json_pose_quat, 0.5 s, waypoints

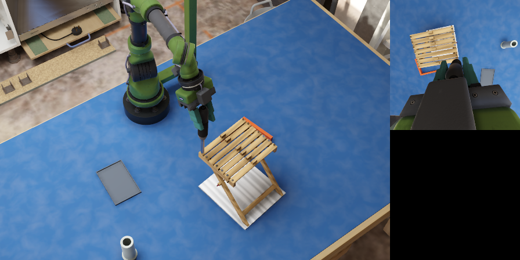R 400 -30 377, 38 5 -92, 15 -99 1, 34. Camera 1139 -574 1605, -48 33 -81, 57 82 0
{"arm": {"position": [0.400, -0.030, 0.377], "rotation": [0.010, -0.978, -0.076, -0.194], "gripper": 0.034}}

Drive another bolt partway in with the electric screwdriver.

{"arm": {"position": [0.399, -0.030, 0.372], "gripper": 0.000}}
